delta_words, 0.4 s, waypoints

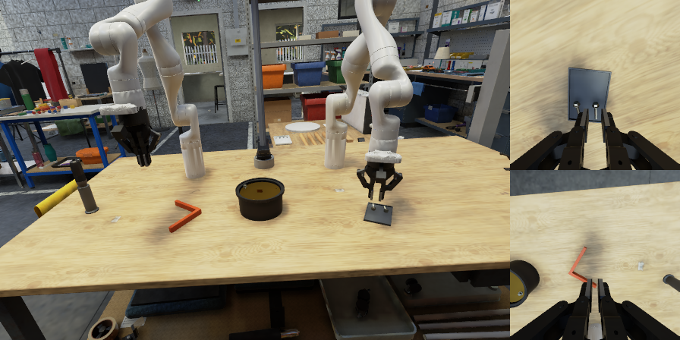R -340 248 711, 0 100 0, -100 0 6, 8. L 361 424 738, 2 100 4, -93 0 38, 19. Camera 501, -3 40 92, 100 7 0

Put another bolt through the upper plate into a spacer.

R open 1 L left 1 down 42 away 2 ccw 1
